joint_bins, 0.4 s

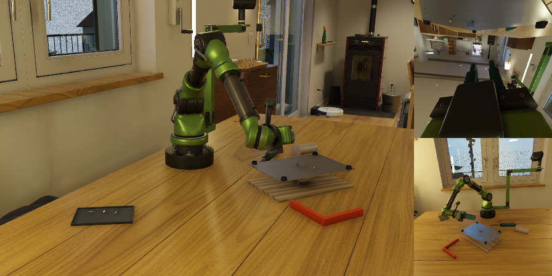R joints 48 45 11 93 5 123 -22, 366 -92 917, 5 97 -23, -96 -2 -27, 28. Camera 716 -1305 1244, -43 87 -26, 90 45 1

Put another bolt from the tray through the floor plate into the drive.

145 93 85 171 129 123 59 76
